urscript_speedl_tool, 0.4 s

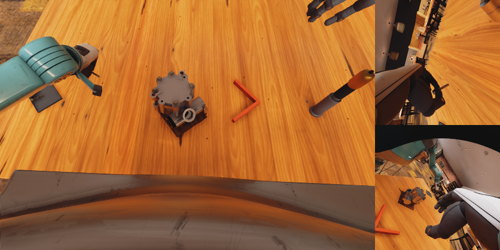R 319 284 399, -39 90 16, -91 -37 -18, 48, tips 15 16 124, 21 78 125, 4 79 125. L -303 440 371, -41 90 13, -22 4 -97, 0, tips 18 -37 106, 19 -54 108, 7 -45 65. Base. Head 3 66. Camera 593, 0 92 40, 100 0 0

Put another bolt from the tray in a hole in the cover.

speedl(in_tool([0.000, 0.000, 0.000, 0.00, 0.00, 0.00]), a=5) # right
rq_move(127) # right
set_thumb([0.000, 0.000, 0.000]) # right
set_index([0.000, 0.000, 0.000]) # right
set_middle([0.000, 0.000, 0.000]) # right
speedl(in_tool([0.166, -0.059, -0.130, 0.26, -0.43, 0.40]), a=5) # left
rq_move(255) # left
set_thumb([0.000, 0.000, 0.000]) # left
set_index([0.000, 0.000, 0.000]) # left
set_middle([0.000, 0.000, 0.000]) # left
set_base([0.000, 0.000, 0.000])
set_head([0.00, 0.00])
